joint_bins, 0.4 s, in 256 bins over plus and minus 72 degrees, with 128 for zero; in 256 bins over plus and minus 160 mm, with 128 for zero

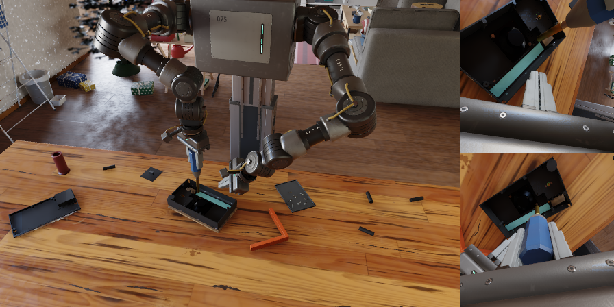R joints 100 5 -120 106 -59 2 41, 454 -67 197, 0 -1 -100, -53 -85 1, 34. L joints 70 26 -107 94 -33 9 -91, 443 21 104, -18 -66 -73, -86 -26 44, 1. Torso joints 823. Base. Camera 1221 291 892, -75 -23 -62, -28 96 -2

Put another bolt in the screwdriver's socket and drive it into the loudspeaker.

134 123 138 131 121 135 164 0 125 132 134 144 113 108 192 12 129 128 128 128
